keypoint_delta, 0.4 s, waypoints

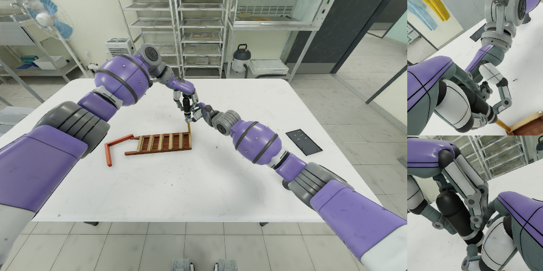R -76 409 462, -86 49 13, 15 -1 99, 14, tips 19 26 107, 18 66 106, 6 45 63, -11 43 55. L -69 365 460, 3 100 0, -99 3 -11, 22, tips 15 -25 124, 24 -62 125, 6 -62 126, -10 -43 56. Base. Head 0 50. Camera 1308, 0 77 64, 100 0 0

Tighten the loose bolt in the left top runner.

R501503501502500514498500485t501521490i502485493m500500500r500500500 L500500500516500501485501497t504478494i499509497m500511495r500500500
